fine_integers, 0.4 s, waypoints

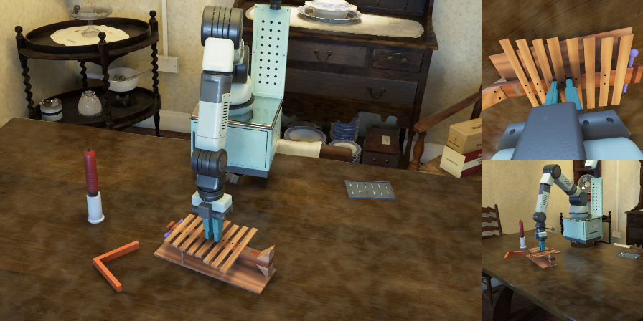R 440 37 74, 3 7 -100, -25 -97 -7, 16. Camera 1684 339 1072, -84 -16 -51, -21 98 4
43989,3691,7429,-30443,3867,-253,1602

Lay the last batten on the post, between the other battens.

43877,3551,7190,-30441,3861,-251,33
